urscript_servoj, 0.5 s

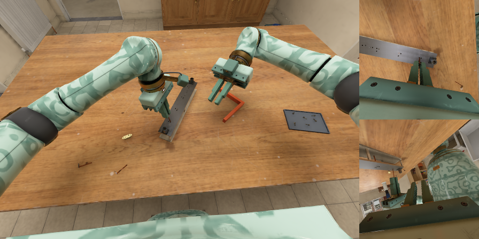R joints 82 36 -78 70 -87 125 45, 465 -140 160, -66 60 -45, -72 -68 15, 13. L joints 71 16 -64 96 114 -124 -4, 469 15 99, -10 -19 -98, -89 46 0, 6. Torso joints 255. Base. Camera 171 -6 515, 54 -5 -84, -8 -100 0
servoj([1.4268, 0.6203, -1.3640, 1.2217, -1.5167, 2.1740, 0.7811]) # right
rq_move(225) # right
servoj([1.2358, 0.2796, -1.1100, 1.6701, 1.9889, -2.1666, -0.0675]) # left
rq_move(241) # left
set_torso([0.255])
set_base([0.000, 0.000, 0.0000])

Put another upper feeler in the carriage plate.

servoj([1.2264, 0.2761, -1.1081, 1.6608, 1.9748, -2.1613, -0.0802]) # left
rq_move(255) # left
set_base([0.000, 0.000, -0.0001])
